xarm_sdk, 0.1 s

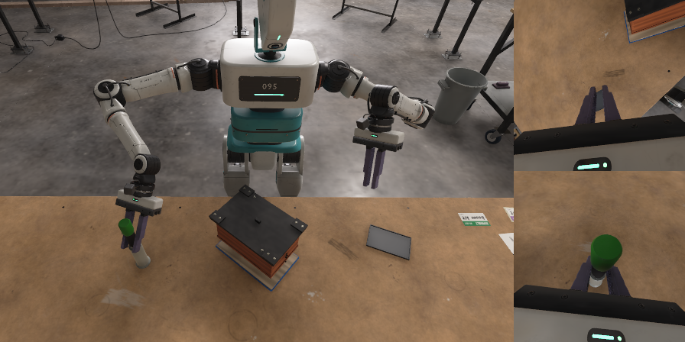R 571 -429 889, 63 -22 -75, -34 -94 -1, 30. L 449 301 1047, 42 0 -91, -64 -71 -30, 15. Base. Camera 1087 -64 1767, -69 2 -72, 1 100 2
right.set_servo_cartesian([571.4, -428.9, 888.6, -179.6, -41.8, -20.3])
right.set_gripper_position(196)
left.set_servo_cartesian([448.7, 301.3, 1046.9, -161.7, -17.5, -48.0])
left.set_gripper_position(97)
base.move(0.0, 0.0, 0.0)

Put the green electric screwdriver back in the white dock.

right.set_servo_cartesian([569.9, -427.1, 887.8, -180.1, -41.4, -19.8])
right.set_gripper_position(402)
left.set_servo_cartesian([448.7, 301.2, 1047.1, -161.7, -17.5, -48.0])
base.move(0.0, -0.1, 0.0)
